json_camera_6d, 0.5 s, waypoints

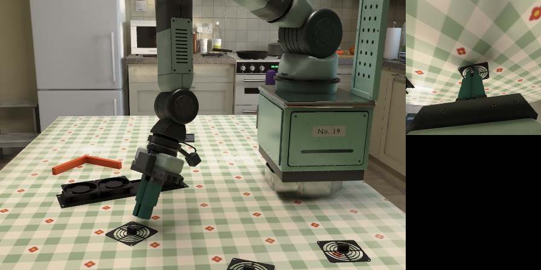R -120 154 850, -29 95 -9, 77 18 -62, 4. Camera 400, 1 -97 -25
{"arm": {"position": [-0.120, 0.154, 0.850], "rotation": [0.570, 0.250, 0.782, 0.767, 0.178, -0.616], "gripper": 0.004}}

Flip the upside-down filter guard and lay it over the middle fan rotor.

{"arm": {"position": [-0.123, 0.153, 0.846], "rotation": [0.582, 0.182, 0.793, 0.775, 0.173, -0.608], "gripper": 0.031}}
